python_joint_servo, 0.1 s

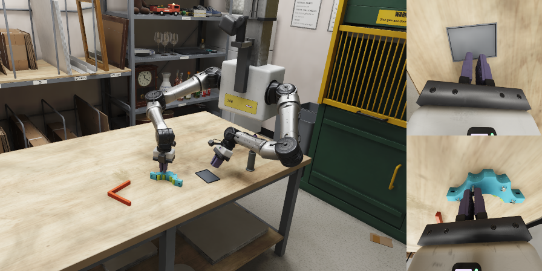R joints 72 24 -91 83 -106 81 -150, 560 -100 60, -1 -1 -100, -50 87 -1, 6. L joints 64 34 -104 134 26 -79 78, 350 55 67, 42 -24 -87, -50 -86 0, 11. Torso joints 312. Base. Camera 1541 885 834, -73 -56 -39, -63 77 7
right.servo_j([1.251, 0.420, -1.584, 1.441, -1.846, 1.408, -2.613])
right.gripper.move(0.006)
left.servo_j([1.125, 0.585, -1.820, 2.337, 0.449, -1.372, 1.366])
left.gripper.move(0.011)
torso.move(0.312)
base.move(0.000, 0.000, 0.000)

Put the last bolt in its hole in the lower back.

right.servo_j([1.249, 0.419, -1.585, 1.441, -1.847, 1.406, -2.611])
right.gripper.move(0.000)
